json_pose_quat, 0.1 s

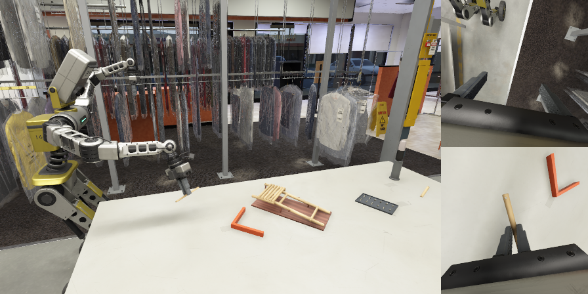R 589 -505 101, 27 -30 -91, 59 -70 41, 11. L 359 439 417, 0 0 -100, -1 100 0, 110. Base. Camera 506 -1428 630, 23 91 -34, 97 -25 -2
{"right": {"position": [0.589, -0.505, 0.101], "rotation": [0.193, 0.919, 0.336, 0.075], "gripper": 0.011}, "left": {"position": [0.359, 0.439, 0.417], "rotation": [0.000, -0.004, 1.000, 0.002], "gripper": 0.110}, "base": [0.000, 0.000, 0.000]}

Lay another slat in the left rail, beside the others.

{"right": {"position": [0.590, -0.505, 0.100], "rotation": [0.193, 0.919, 0.336, 0.074], "gripper": 0.010}, "left": {"position": [0.360, 0.439, 0.416], "rotation": [-0.001, -0.004, 1.000, 0.001]}, "base": [0.035, 0.000, 0.000]}
